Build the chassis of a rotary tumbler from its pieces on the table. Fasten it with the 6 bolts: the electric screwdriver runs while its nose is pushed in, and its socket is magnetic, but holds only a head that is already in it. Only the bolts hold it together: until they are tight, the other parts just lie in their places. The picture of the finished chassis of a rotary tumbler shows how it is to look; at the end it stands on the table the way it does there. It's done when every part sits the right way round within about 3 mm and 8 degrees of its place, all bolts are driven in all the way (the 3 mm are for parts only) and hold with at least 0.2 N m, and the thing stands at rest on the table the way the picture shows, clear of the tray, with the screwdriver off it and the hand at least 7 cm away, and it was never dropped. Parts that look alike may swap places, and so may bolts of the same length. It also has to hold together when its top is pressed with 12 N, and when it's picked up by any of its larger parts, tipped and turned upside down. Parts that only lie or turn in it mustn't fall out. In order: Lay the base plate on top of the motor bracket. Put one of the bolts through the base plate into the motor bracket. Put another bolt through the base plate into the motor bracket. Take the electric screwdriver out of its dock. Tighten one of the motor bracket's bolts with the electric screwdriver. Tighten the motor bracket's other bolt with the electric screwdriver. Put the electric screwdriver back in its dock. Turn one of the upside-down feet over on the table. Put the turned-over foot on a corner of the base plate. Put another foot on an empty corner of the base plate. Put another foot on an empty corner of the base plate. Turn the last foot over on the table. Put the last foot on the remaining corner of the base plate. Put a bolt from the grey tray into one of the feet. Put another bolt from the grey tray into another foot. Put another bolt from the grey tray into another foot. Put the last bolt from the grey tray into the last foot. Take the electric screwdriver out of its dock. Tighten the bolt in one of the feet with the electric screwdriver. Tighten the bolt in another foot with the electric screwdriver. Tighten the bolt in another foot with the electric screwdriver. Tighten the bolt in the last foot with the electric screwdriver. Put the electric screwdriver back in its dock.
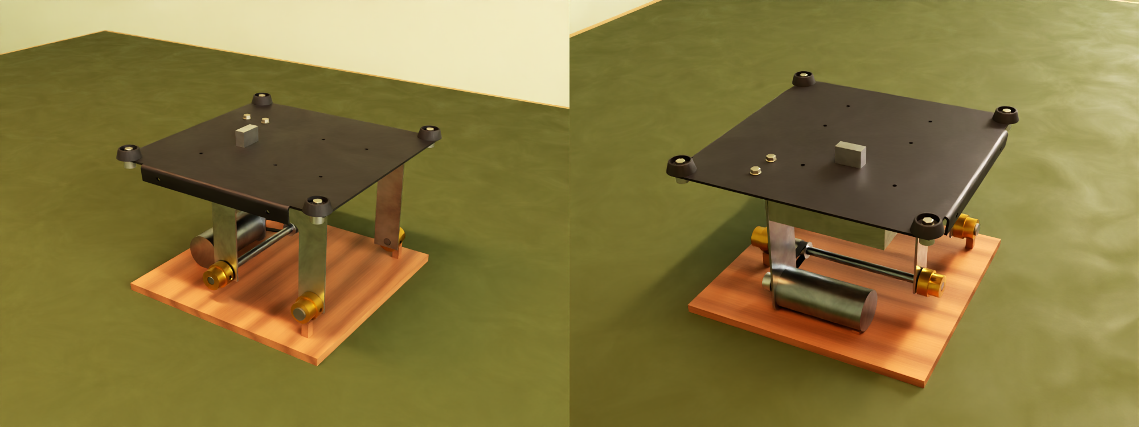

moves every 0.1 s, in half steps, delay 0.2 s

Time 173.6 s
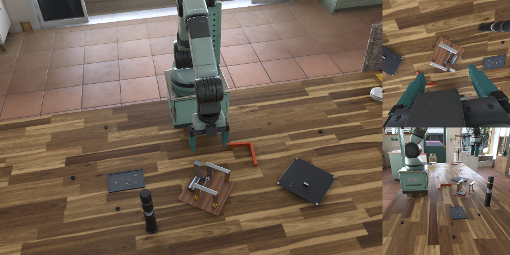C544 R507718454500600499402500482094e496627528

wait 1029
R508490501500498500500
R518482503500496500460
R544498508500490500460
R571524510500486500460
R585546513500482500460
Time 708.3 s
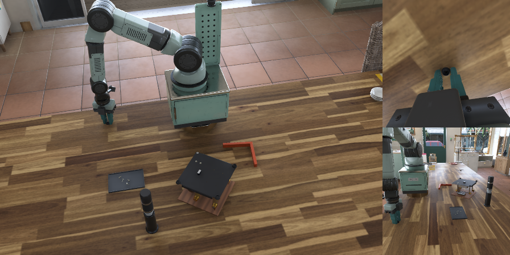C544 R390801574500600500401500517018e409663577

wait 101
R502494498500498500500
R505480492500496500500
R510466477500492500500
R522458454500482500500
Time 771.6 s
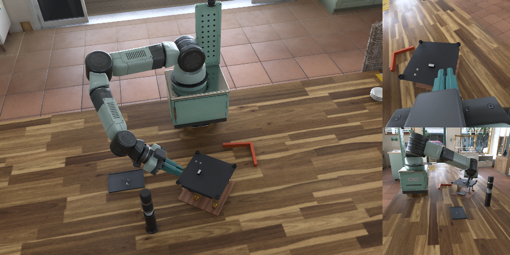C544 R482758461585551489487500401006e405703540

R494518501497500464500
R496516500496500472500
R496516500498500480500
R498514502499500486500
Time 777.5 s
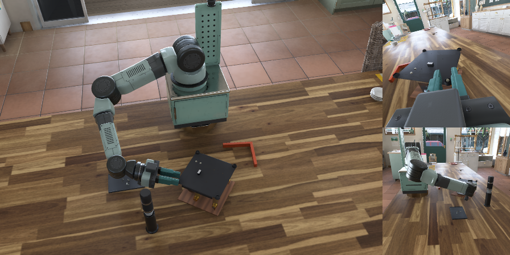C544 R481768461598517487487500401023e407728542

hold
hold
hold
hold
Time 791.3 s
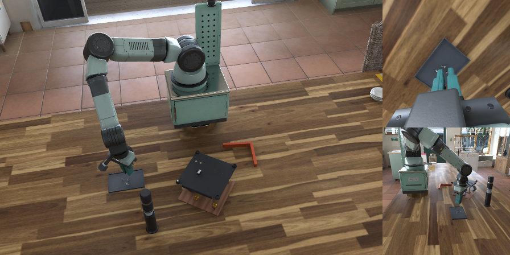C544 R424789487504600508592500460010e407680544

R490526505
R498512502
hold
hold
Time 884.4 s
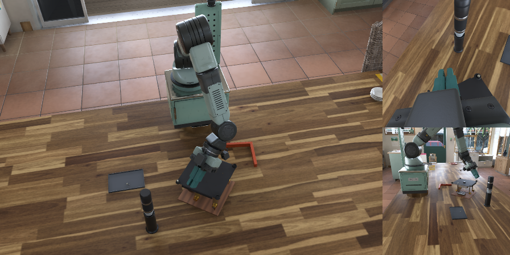C544 R496757444444568454436500577006e503647504

R563500491491534517500
R537516495495520512500
R514516497
R504506498498502502500
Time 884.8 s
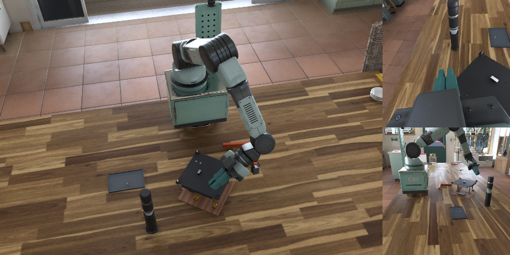C544 R511757442425557467459499591006e518661499

hold
hold
hold
hold
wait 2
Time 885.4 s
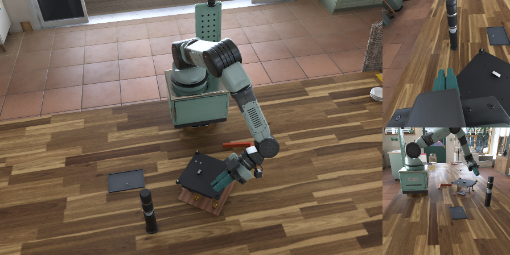C544 R511757442424556467460500592006e519662499

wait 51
R500504500498502506500
R502510500493502515500
R506514500488500527500
R508518503485500537500
R508518503483500537500
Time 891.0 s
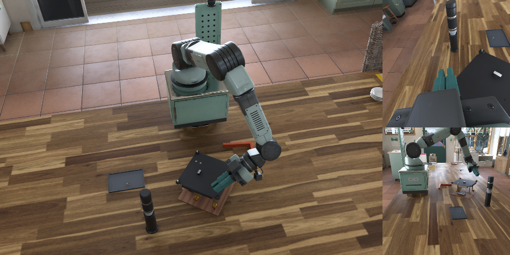C544 R512759442418546465460500592006e525668498

R508518503485500531500
R506514500490500523500
R504514502493500515500
R502512502495500510500
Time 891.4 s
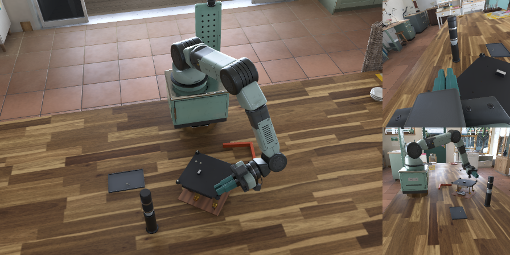C544 R513763442410522462461500592006e535682498

R500512500498500506500
R498510500500500504500
R500506500
R500506500
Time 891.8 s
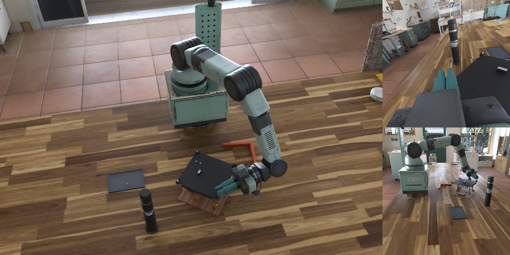C544 R513765442409516461461500592006e537687497

R500504500
R500502500
hold
hold
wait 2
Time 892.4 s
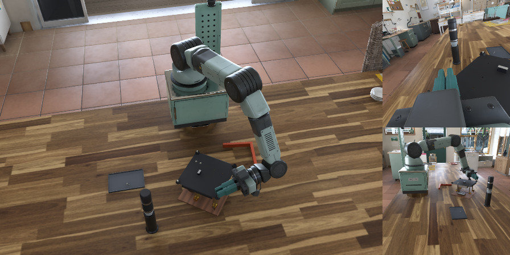C544 R514766442409516461461500592006e538688497

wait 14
R500502500
hold
R502502498
R502502498
R500502500
R500502500
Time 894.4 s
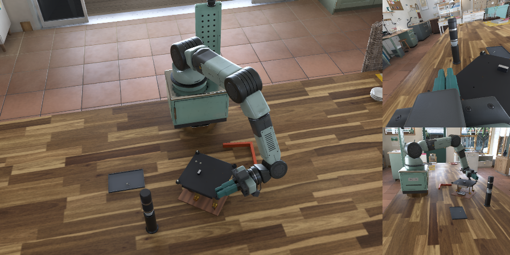C544 R514767442409516461461500592006e538689497

R500502500
R500504500
hold
R498502500
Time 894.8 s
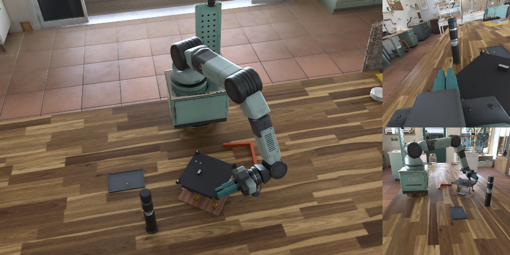C544 R514767442409515461461500592006e538689497

hold
hold
hold
hold
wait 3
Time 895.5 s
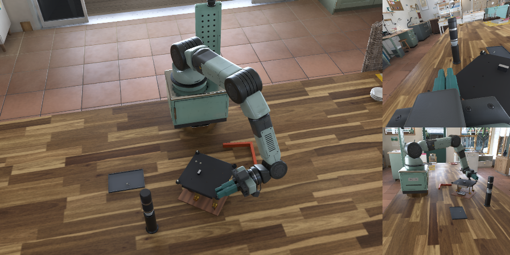C544 R514767442409516461461500592006e538689497

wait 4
R498502502
hold
hold
R500502498
R500502498
hold
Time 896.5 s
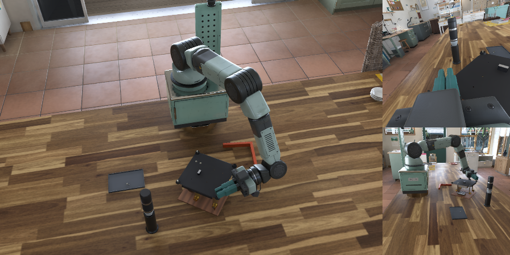C544 R513767442409516461461500592006e538689497

R502500500
R504502500
hold
R500502502
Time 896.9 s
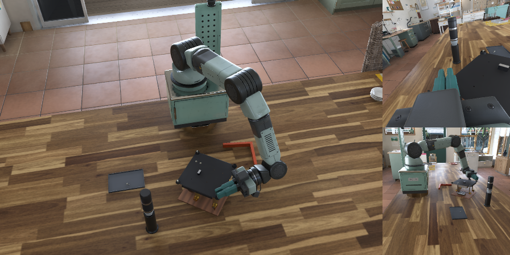C544 R514767442409516461461500592006e538690497

R500502502
R498502502
R498502500
hold
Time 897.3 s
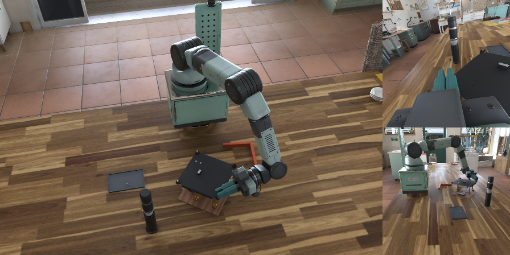C544 R514768443409516461461500592006e538690497

R500502498
hold
hold
R500502500
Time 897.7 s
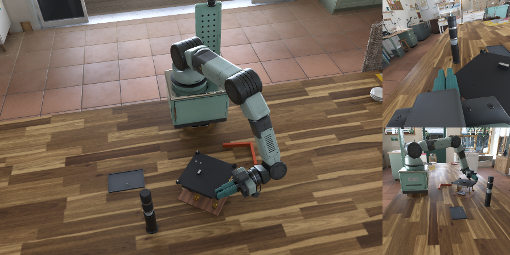C544 R514768442409516461461500592006e538690497

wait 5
R500500500
R500496498
hold
hold
hold
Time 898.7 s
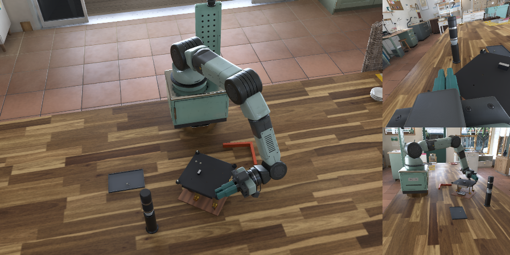C544 R514768442409516461461500592006e538690497

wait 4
R500500500500500500517
hold
hold
hold
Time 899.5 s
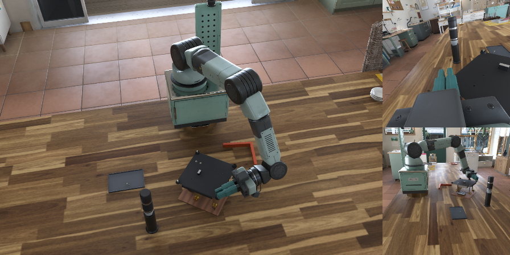C544 R514768442409516461461500592020e538690497

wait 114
R500498500
R500484500
R496468500500502498487
R472462504503506490500
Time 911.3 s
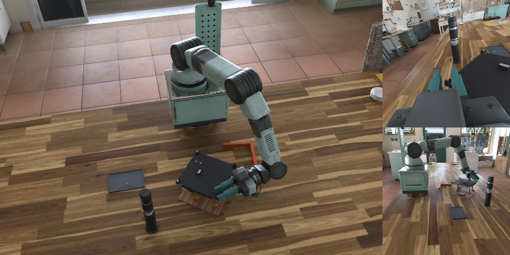C544 R514766442409516461461500592023e538688497

R441464507508512481500
R413478509510520473500
R399496512511522467500
R398508518511524463500
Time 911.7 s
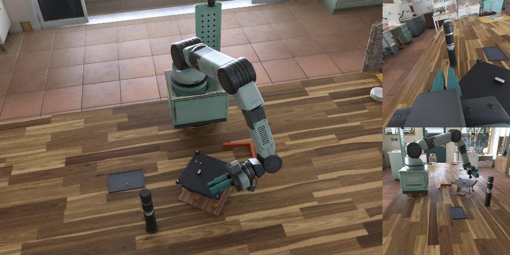C544 R502759443409529470469500595010e527675496

R398510520509524463500
R398514522507524462500
R404518526505524462500
R401522532503524460500
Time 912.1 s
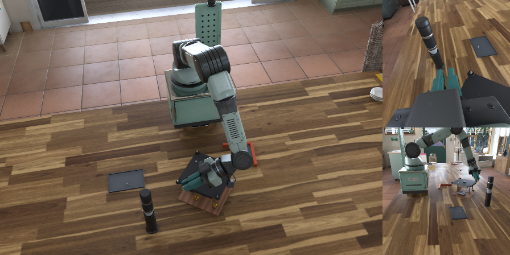C544 R480762448417555488486500599010e506663495

R407524534501524462500
R406528538501524462500
R410530543499524462500
R414534549497524462500
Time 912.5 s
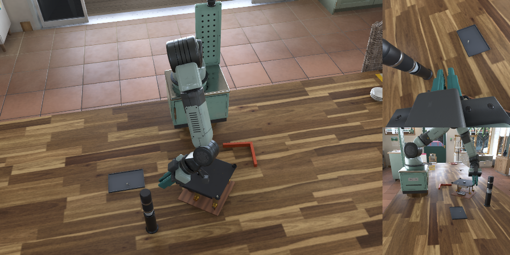C544 R459767455436576503504500600010e483655498

R420536550495524461500
R424542550493524463500
R428544550491522465500
R429546552491522465500
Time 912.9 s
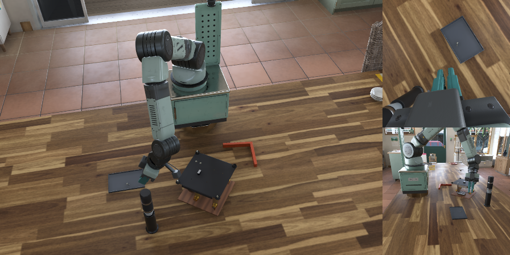C544 R441776466461592509523500597010e460653505

R431550554489522465500
R440552549489520469500
R448554544490516475500
R465548529493510483500
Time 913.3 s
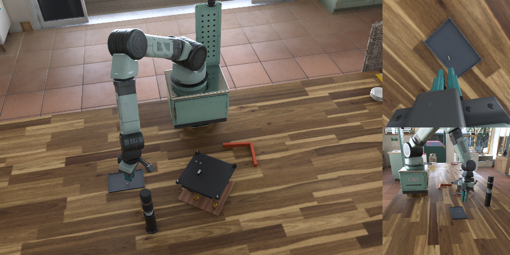C544 R426787478487599506538500592010e437658516

R483540515497506492500
R494522503498502498500
hold
R500500500
